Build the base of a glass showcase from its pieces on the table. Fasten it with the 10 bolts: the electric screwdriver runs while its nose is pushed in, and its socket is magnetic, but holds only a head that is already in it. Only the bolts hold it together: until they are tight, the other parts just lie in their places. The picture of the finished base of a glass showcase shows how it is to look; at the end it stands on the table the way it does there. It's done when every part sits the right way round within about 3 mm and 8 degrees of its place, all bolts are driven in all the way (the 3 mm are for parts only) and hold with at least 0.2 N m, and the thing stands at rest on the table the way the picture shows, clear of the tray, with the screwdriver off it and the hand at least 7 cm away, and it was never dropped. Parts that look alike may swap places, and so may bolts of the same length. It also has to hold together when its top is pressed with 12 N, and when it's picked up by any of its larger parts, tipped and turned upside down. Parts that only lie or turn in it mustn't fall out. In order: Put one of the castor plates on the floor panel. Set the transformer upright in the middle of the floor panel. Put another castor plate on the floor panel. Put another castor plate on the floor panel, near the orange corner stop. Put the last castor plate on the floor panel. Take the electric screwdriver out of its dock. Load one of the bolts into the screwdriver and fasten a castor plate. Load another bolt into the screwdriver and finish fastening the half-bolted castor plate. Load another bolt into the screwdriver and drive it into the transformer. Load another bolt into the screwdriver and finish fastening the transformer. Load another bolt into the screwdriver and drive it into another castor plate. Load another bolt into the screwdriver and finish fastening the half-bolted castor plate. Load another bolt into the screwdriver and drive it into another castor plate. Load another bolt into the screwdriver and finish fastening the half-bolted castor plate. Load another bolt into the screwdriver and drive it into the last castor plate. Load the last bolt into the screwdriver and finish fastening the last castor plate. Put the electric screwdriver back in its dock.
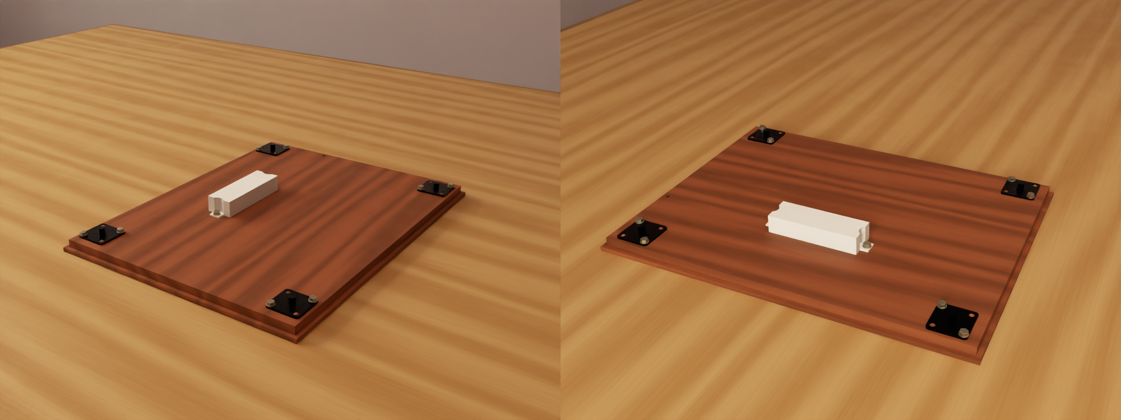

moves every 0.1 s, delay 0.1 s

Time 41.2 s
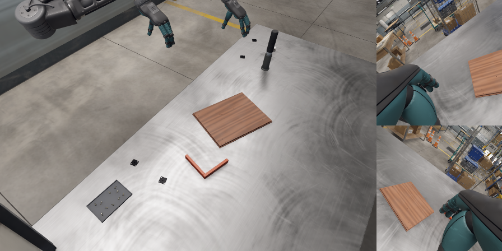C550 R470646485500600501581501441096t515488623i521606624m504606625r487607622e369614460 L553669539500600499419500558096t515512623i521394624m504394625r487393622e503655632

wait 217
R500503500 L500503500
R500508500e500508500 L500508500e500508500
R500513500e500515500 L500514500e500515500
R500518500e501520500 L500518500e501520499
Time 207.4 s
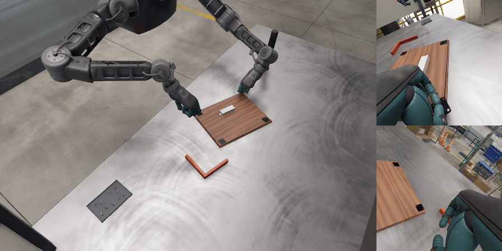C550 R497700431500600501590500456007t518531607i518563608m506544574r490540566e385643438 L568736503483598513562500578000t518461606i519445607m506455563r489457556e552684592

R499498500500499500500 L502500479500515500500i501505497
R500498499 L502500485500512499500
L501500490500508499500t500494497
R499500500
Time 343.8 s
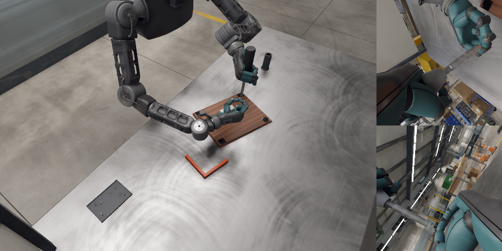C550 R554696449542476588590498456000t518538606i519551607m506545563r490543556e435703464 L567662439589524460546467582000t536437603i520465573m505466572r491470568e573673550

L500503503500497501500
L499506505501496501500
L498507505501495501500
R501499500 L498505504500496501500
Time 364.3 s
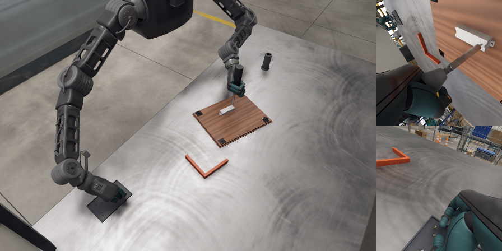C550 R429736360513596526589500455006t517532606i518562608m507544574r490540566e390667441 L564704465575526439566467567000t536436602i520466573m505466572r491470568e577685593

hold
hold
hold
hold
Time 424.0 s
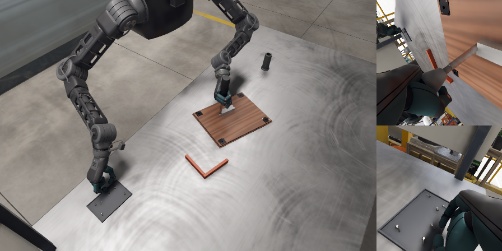C550 R419738368522597486446500416006t517532606i518562608m506544574r490540566e374680472 L547710452564526428577469556000t537435602i519466572m506466572r491470568e577684579

hold
hold
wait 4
L501501498
L501503498
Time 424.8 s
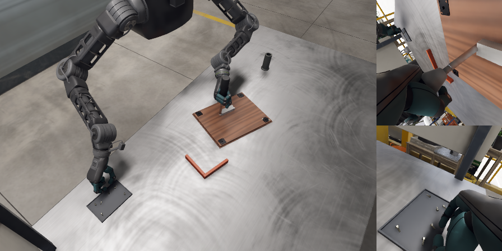C550 R419738368522597486446500416006t517532606i518562608m506544574r490540566e374680472 L547710452564526427577468556000t537435602i519466572m506466572r491470568e577684579

hold
L501503499
L501503499
L501504499
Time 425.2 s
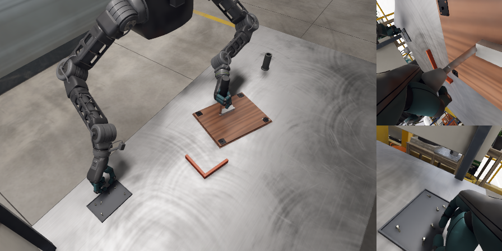C550 R419738368522597486446500416006t517532606i518562608m506544574r490540566e374680472 L547710452564526427577469556000t537435602i519466572m506466572r491470568e577684579

hold
hold
L500503499
hold
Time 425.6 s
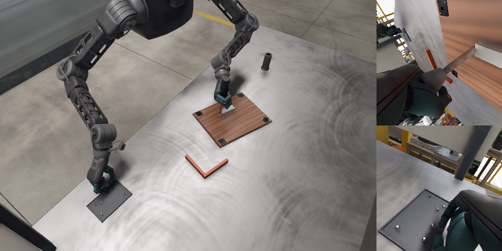C550 R419738368522597486446500416006t517532606i518562608m506544574r490540566e374680472 L547711452564526427577469556000t537435602i519466572m506466572r491470568e577685579

hold
hold
Le493509504
L501503499m500491480
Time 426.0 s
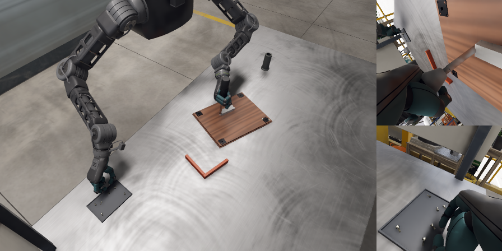C550 R419738368522597486446500416006t517532606i518562608m506544574r490540566e374680472 L547711452564526427577468556000t537435602i519466572m506466572r491470568e577685579

L501504499r499488479
hold
L500504499
hold
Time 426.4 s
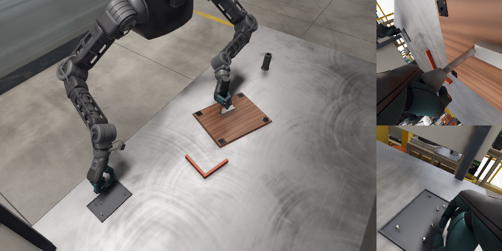C550 R419738368522597486446500416006t517532606i518562608m506544574r490540566e374680472 L547711452564527427577469556000t537435602i519466572m505466572r491470568e576686580

hold
L501504499
hold
hold
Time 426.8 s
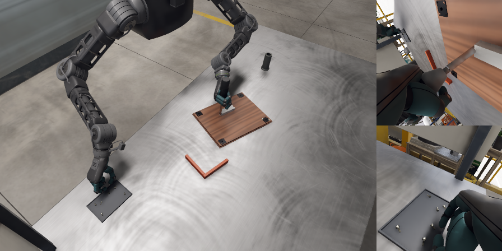C550 R419738368522597486446500416006t517532606i518562608m506544574r490540566e374680472 L547711452563527427577469556000t537435602i519466572m505466572r491470568e576686580

hold
L500504499
hold
hold
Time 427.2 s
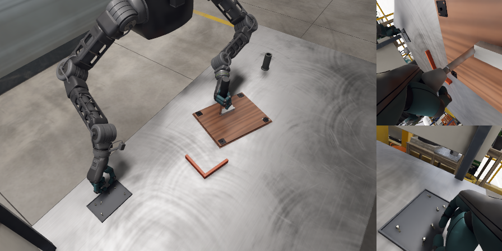C550 R420738368522597486446500416006t517532606i518562608m506544574r490540566e374680472 L547711452563527427577469556000t537435602i519466572m505466572r491470568e576686580

L501504499r500488480
hold
Lt496491494m501490481
L500504499
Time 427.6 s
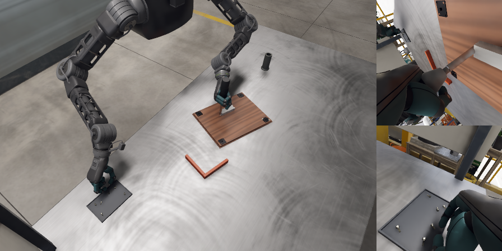C550 R419738368522597486446500416006t517532606i518562608m506544574r490540566e374680472 L547712452563527427577469556000t537435602i519466572m505466572r491470568e576686580

hold
hold
hold
L501505499t497491495
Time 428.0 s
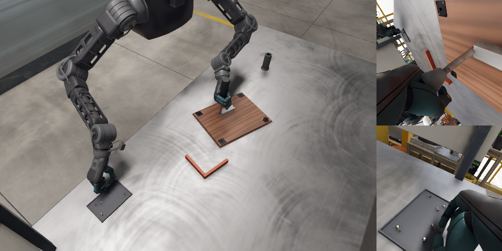C550 R420738368522597486446500416006t517532606i518562608m506544574r490540566e374680472 L547712452563527427577468556000t536435602i519466572m505466572r491470568e576686580

hold
hold
L500504499
hold
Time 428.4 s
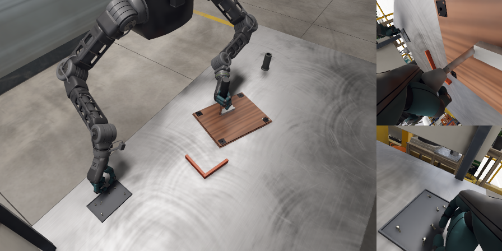C550 R420738368522597486446500416006t517532606i518562608m506544574r490540566e374680472 L547712452563527428577469556000t537435602i519466572m506466572r491470568e576686579

hold
hold
hold
Lt497491494
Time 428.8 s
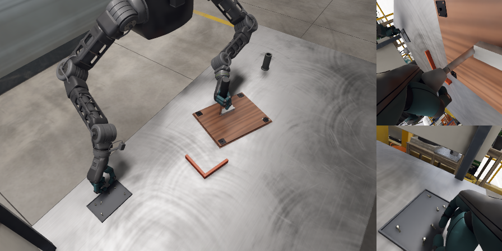C550 R420738368522597486446500416006t517532606i518562608m506544574r490540566e374680472 L547712452563527428577468556000t537435602i519466572m506466572r491470568e576686579

hold
Rt500501500i500499499 Lr499488479
R500501496500504500500t500503499i500497498m500500499r500500499
R499503491500508500500t500504498i500495498m500500497r500500497e508503490
R500506488500510500500t501505498i501495498
R499508488500510500500m500500497r500500497
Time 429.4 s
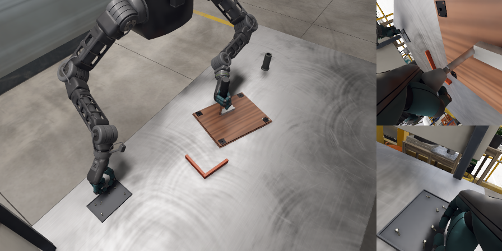C550 R419739366522597485442501419002t517534606i518559607m506544573r490540565e375681470 L547712452563527427577468556000t537435602i519466572m506466572r491470568e576686579

R500509492500507500500t500503499i500497499m500500497r500500497 Lt498491495
R499507497i500498500m500500497r500500497
R499506500t499497502i499503502m500500502r500500504
R500505501m500500502
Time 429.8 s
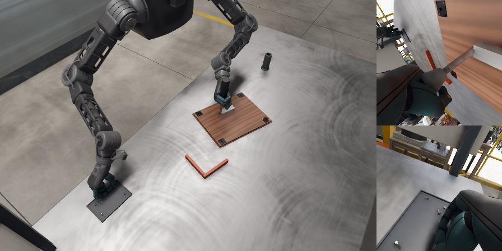C550 R419742363520597483434501425000t518538604i519555606m506544569r490540561e379683467 L547712452563527427577468556000t537435602i519466572m506466572r491470568e576686579

R500504501m500500502
Rt500496503m500500502
R500503501
Rt500495504i500501501m500500502
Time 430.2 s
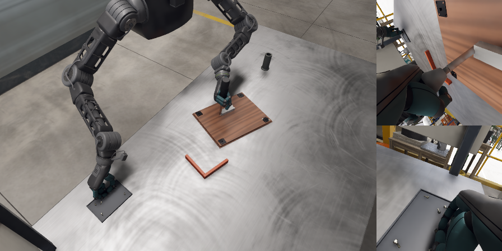C550 R419742363520596483434500425000t517538604i518558607m506543571r490540566e379684468 L547712452563527427577468555000t537436603i519466572m506466572r491470568e576686579

Rt500495505m500500502
Rt500494505 Lt497490494
Rt500497503
Rt500497502
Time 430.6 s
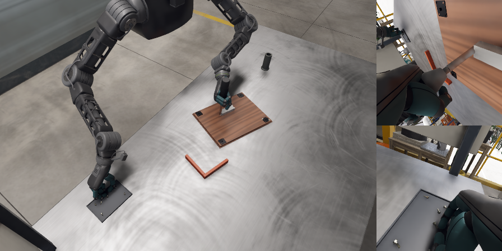C550 R419742363520597483434500425001t517535606i518559608m506543574r490540566e380684468 L547712452563527427577468555000t537436603i519466572m506466572r491470568e576686579

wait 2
Lr499488480
Rt500501502i500497501
Rt500503501i500495500
Rt500504500 Lt496490493
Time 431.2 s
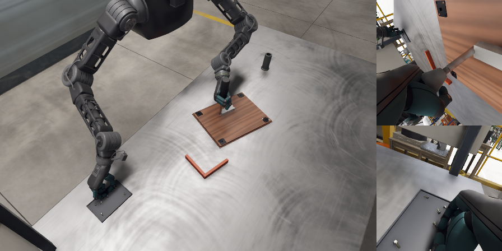C550 R419742362520597483434500425000t517536606i518558608m506543574r490540566e380684468 L547712452563527427577468555000t537436603i519466572m506466572r491470568e576686579

R500504500i501495500
hold
Ri500497500
Rt500503500
